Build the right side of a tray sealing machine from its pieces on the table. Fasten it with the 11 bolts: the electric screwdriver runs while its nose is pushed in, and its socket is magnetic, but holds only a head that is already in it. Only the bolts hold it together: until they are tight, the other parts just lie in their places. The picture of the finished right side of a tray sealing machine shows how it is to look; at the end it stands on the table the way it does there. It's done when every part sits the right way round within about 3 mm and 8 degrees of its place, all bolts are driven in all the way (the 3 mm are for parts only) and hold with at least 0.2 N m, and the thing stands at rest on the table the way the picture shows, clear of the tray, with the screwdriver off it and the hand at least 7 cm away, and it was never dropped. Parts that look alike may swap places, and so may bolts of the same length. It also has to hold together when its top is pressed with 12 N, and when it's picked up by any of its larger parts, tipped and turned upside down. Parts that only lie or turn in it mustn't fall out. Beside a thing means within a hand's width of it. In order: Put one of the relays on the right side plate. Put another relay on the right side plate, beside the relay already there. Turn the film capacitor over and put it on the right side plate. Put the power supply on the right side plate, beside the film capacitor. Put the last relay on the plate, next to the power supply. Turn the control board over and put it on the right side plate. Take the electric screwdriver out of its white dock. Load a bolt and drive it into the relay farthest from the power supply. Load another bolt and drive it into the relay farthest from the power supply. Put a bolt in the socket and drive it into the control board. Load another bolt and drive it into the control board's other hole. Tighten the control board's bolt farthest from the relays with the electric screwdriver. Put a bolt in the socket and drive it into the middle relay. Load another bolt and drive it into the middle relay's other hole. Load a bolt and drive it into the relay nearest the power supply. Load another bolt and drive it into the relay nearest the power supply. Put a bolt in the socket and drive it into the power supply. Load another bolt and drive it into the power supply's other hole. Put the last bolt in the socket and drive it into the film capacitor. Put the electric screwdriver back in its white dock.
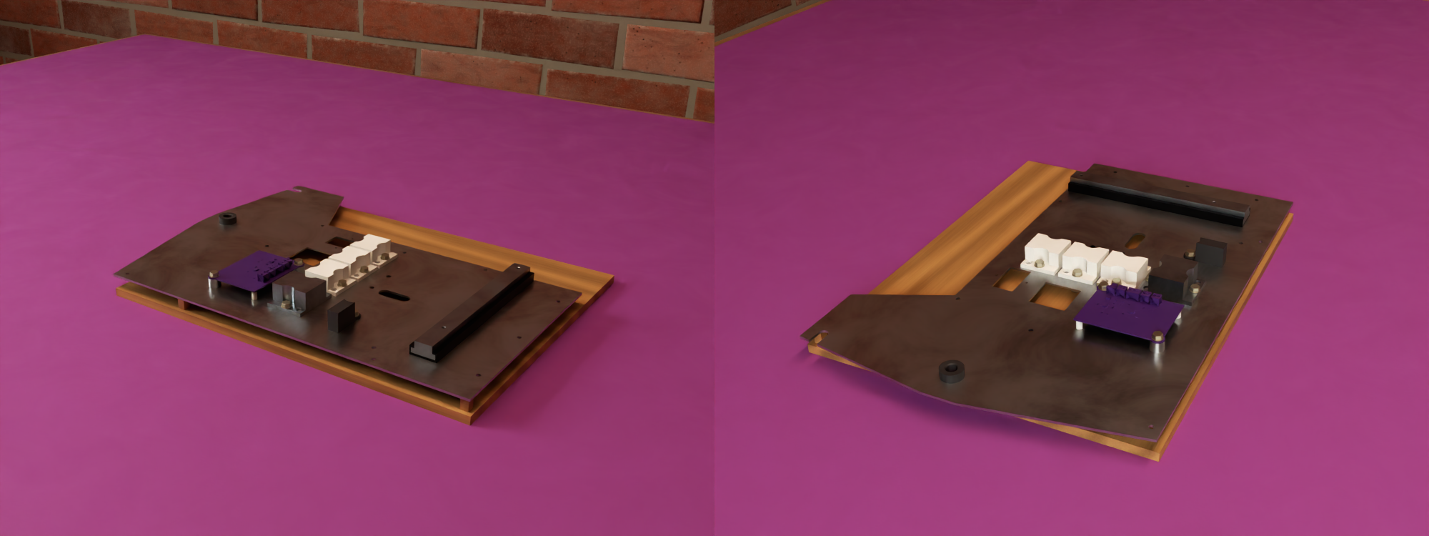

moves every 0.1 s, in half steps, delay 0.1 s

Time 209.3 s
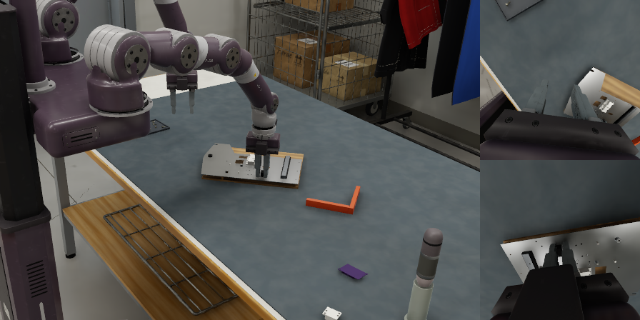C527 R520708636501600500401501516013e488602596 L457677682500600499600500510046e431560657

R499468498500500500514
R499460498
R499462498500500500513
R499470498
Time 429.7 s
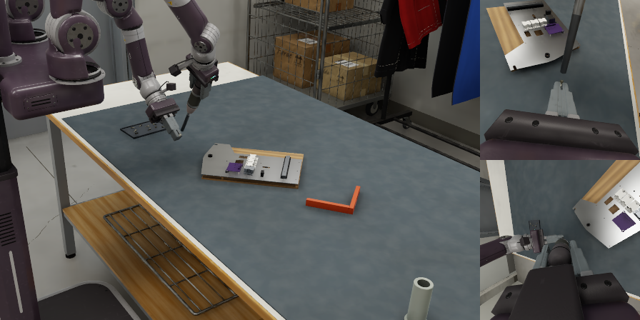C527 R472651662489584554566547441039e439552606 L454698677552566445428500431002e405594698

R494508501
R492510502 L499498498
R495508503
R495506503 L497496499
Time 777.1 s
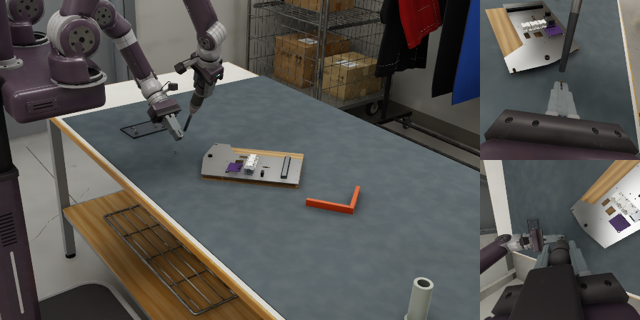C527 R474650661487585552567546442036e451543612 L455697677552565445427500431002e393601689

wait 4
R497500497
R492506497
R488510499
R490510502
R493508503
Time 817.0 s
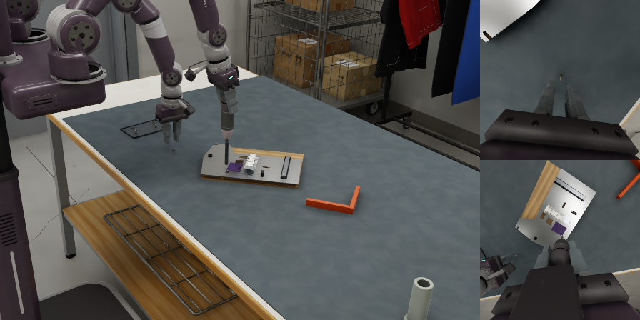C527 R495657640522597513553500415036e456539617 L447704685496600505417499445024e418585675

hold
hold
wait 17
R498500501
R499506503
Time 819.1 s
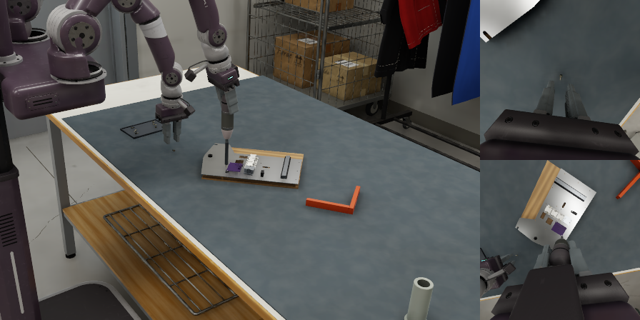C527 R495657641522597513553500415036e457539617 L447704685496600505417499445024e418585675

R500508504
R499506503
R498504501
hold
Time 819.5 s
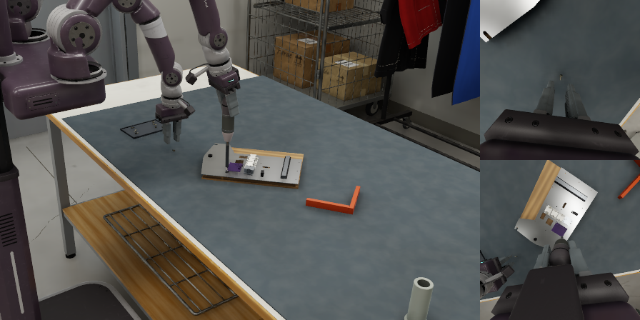C527 R496660641522597513553500415036e458541618 L447704685496600505417499445024e418585675

R496500500
hold
hold
R498500501
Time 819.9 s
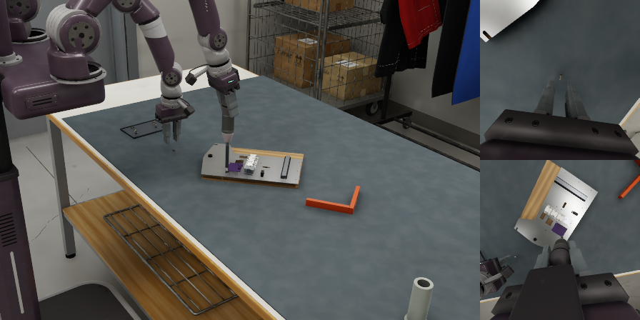C527 R496660641522597513553500415036e458541618 L447704685496600505417500445024e418585675

hold
hold
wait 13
R496496500
R497494499
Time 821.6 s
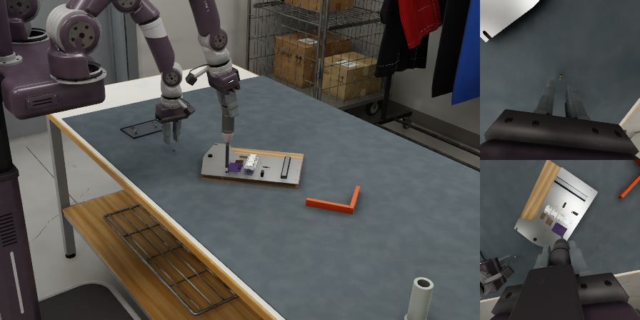C527 R496660641522597513553500415036e458541618 L447704685496600505417499445024e418585675

R499494503
R501496502
R498498501
hold
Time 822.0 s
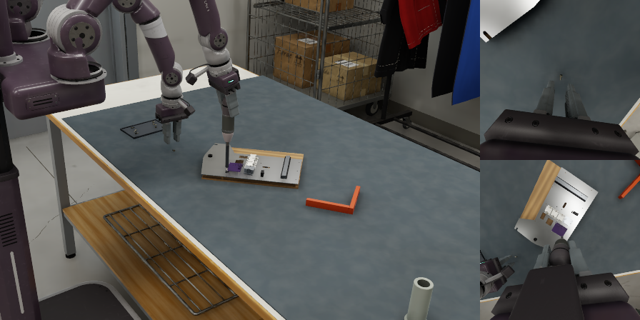C527 R496660641522597513553500415036e458541618 L447704685496600505417499445024e418585675

R498498501
hold
hold
hold
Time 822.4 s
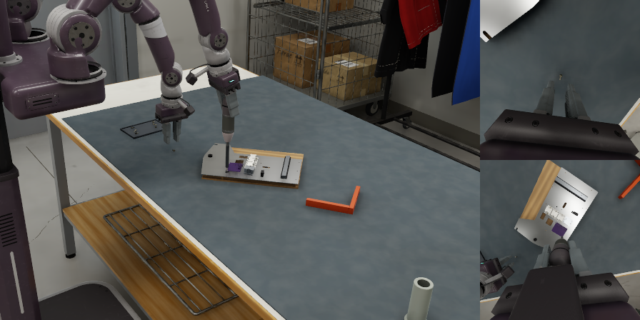C527 R496660641521597513553500415036e458541618 L447704685496600505417499445024e418585675

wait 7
R498496501
hold
R496496502
hold
R495496498
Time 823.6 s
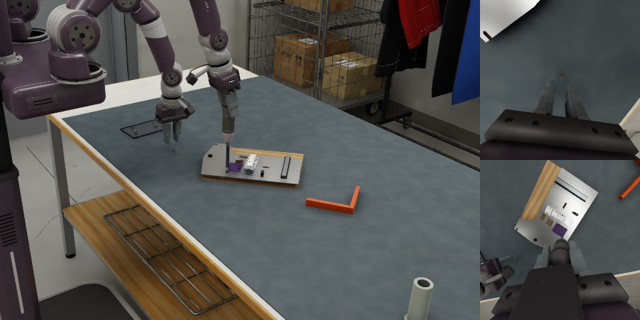C527 R496660642522597513553500415036e458541618 L447704685496600505417499445024e418585675

hold
R497498497
R499498498
R500498500
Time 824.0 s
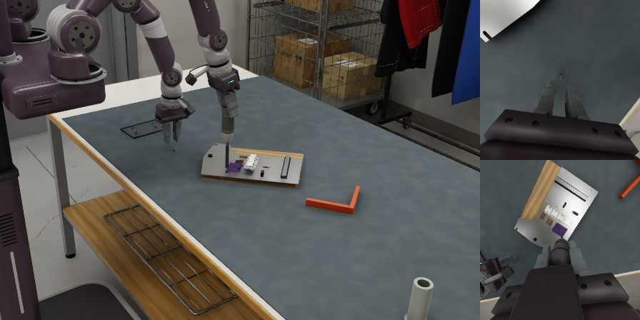C527 R496660641522597513553500415036e458541618 L447704685496600505417499445024e418585675

R500498500
R498498501
hold
R496498502
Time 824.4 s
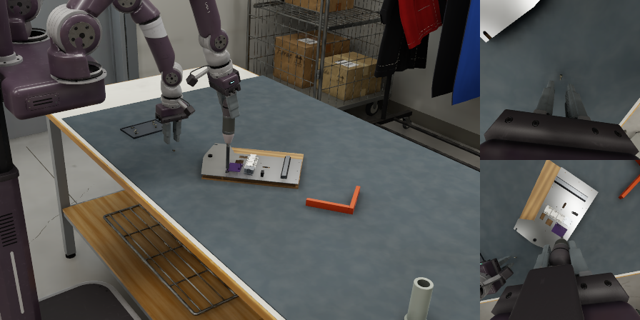C527 R496661641522597513553500415036e458542618 L447704685496600505417499445024e418585675

hold
R496498500
hold
R495498498
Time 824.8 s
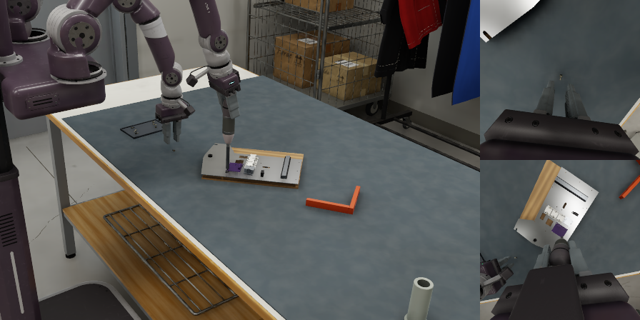C527 R496661641522597513553500415036e458542618 L447704685496600505417499445024e418585675

hold
hold
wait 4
R496496500
hold
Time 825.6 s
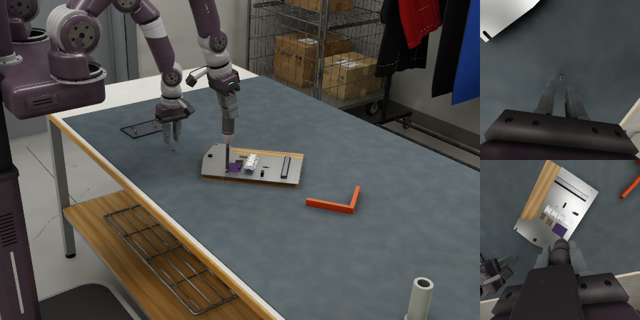C527 R496661641522597514553500415036e458542618 L447704685496600505417499445024e418585675

hold
R496496500
hold
R496498500
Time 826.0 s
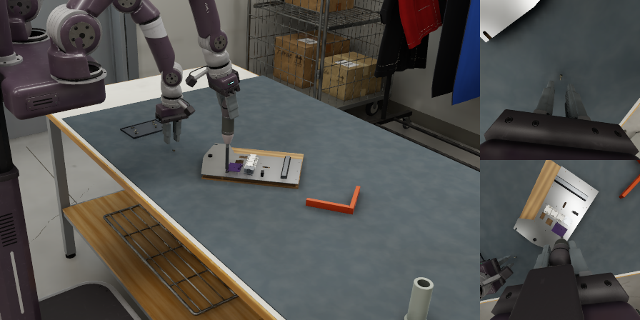C527 R496661641522597513553500415036e458542618 L447704685496600505417499445024e418585675

R497498499
hold
R500498500
hold
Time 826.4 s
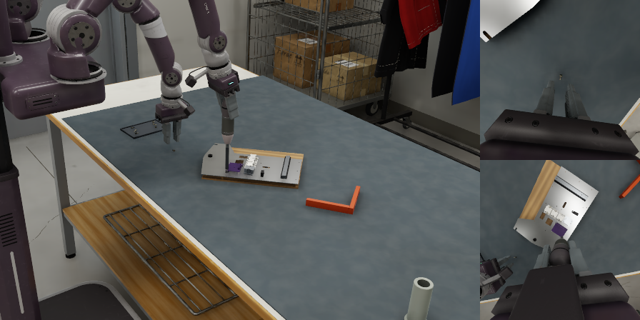C527 R496661641522597514553500415036e458542618 L447704685496600505417499445024e418585675

R497498499
R496498500
hold
hold
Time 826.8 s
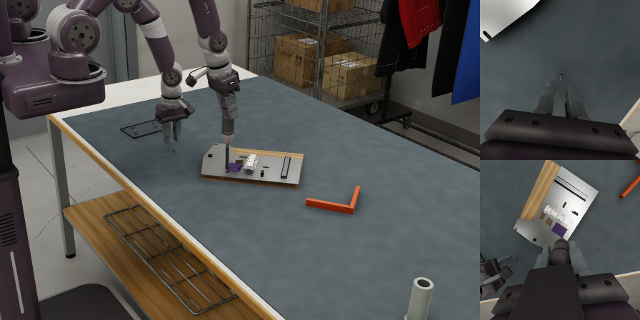C527 R496661641522597513553500415036e458542618 L447704685496600505417499445024e418585675

hold
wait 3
Re485512491
hold
hold
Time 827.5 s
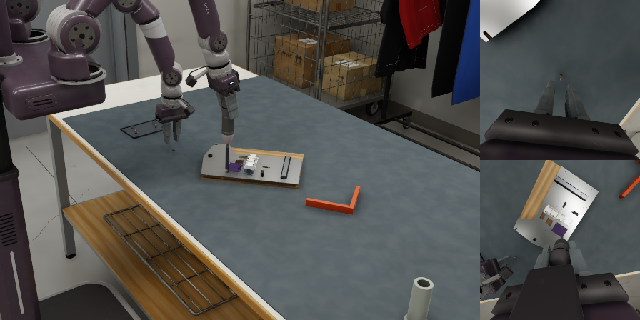C527 R496661641522597513553500415036e457543617 L447704685496600505417500445024e418585675

hold
hold
hold
hold
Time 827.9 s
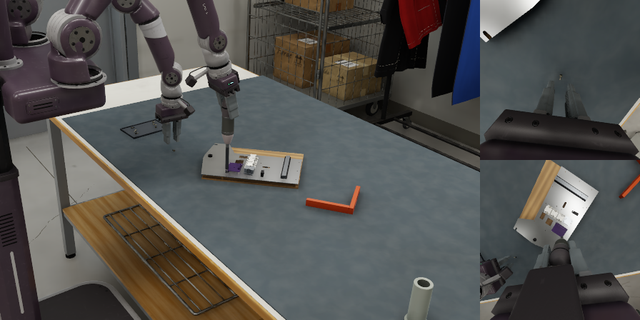C527 R496661641522597513553500415036e456543617 L447704685496600505417499445024e417585675

hold
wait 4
R497494499
R497490499
R498486501
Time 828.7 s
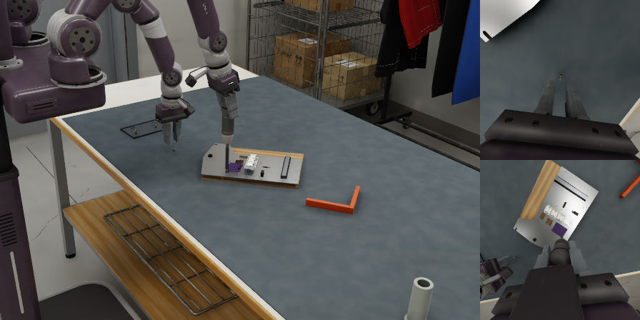C527 R496661641522597513553500415036e456543617 L447704685496600505417499445024e417585675

R498486501
R498490501
R501494502
hold
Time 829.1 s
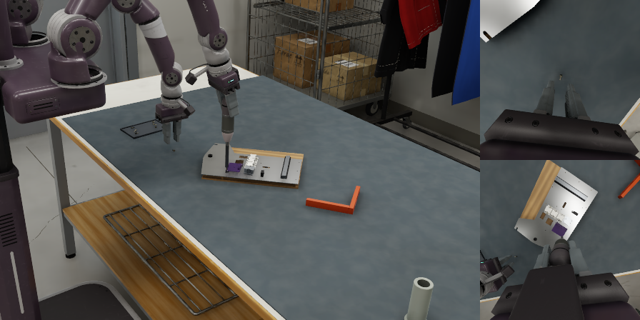C527 R496659641522597513553500415036e456542616 L447704685496600505417499445024e417585675

R500498500
R497498499
hold
hold
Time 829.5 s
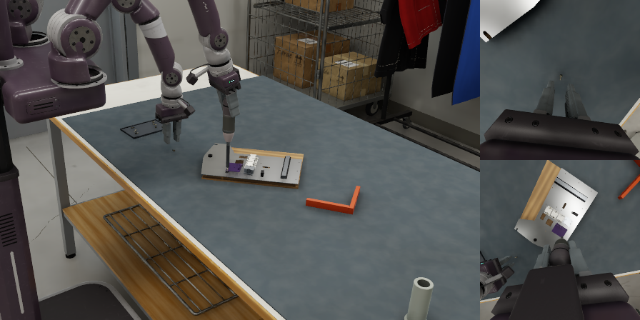C527 R496660641522597513553500415036e456542616 L447704685496600505417499445024e417585675

hold
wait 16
R498498501
hold
hold
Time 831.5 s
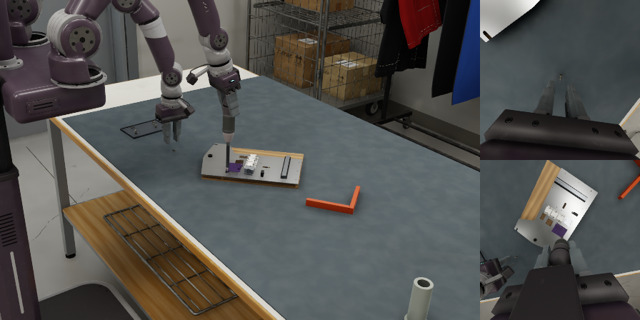C527 R496660641522597513553500415036e456542617 L447704685496600505417499445024e417585675

R496496502
hold
R496498500
hold
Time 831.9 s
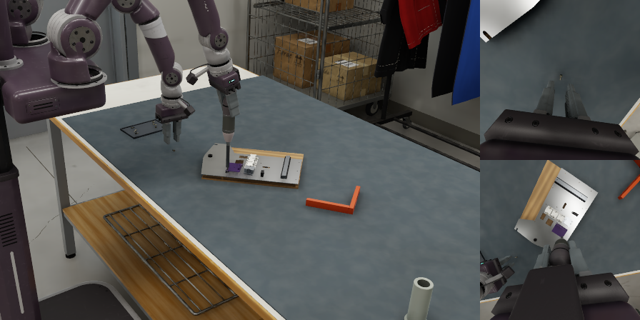C527 R496660641522597513553500415036e456542617 L447704685496600505417499445024e417585675

R495496498
R497496497
R499498498
R502496499
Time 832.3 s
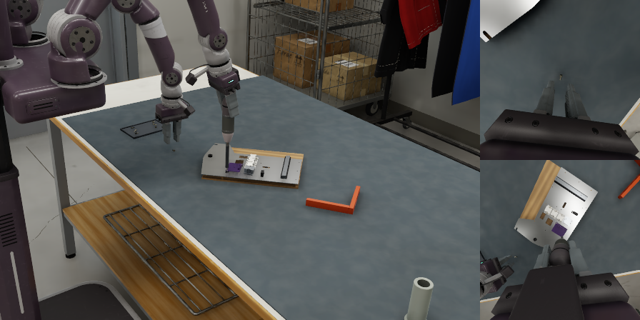C527 R496660641522597513553500415036e456542616 L447704685496600505417499445024e417585675

R501496502
hold
R497498503
hold
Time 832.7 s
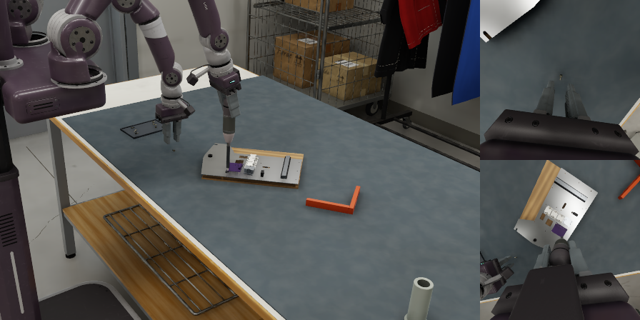C527 R496660641522597513553500415036e456543616 L447704685496600505417499445024e417585675

R496498502
R496498500
R495498498
hold
